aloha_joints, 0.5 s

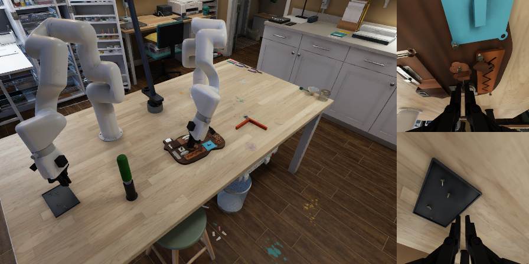R joints -49 0 -7 150 29 29 57, 287 -630 59, 23 7 -97, -65 76 -10, 8. L joints 36 27 5 115 35 34 86, 448 -75 56, -12 -38 -92, 96 -28 -1, 6. Camera 1099 -630 826, -57 53 -63, 66 75 2
[0.633, 0.467, 0.093, 2.006, 0.618, 0.587, 1.495, 0.07, -0.863, 0.002, -0.128, 2.621, 0.500, 0.502, 0.995, 0.09]

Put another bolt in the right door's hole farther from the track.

[0.632, 0.467, 0.093, 2.005, 0.619, 0.588, 1.495, 0.00, -0.855, 0.131, -0.167, 2.478, 0.447, 0.523, 1.439, 0.10]
